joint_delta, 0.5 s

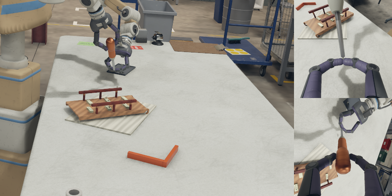R joints 90 10 -86 95 -66 -13 127, 430 27 221, 26 44 -86, 65 58 49, 29, tips 0 -24 145, 0 22 146. L joints 56 38 -74 72 -53 22 116, 417 148 68, 0 -76 -65, -100 0 0, 0, tips 0 7 129, 0 -6 130. Torso joints 524. Base. Camera 1027 -1787 739, -21 91 -36, 96 26 9

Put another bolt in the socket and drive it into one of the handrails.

R500495505488493510515485t500524490i500467485 L500499499497501501498500t500493495i500511493 B500500500
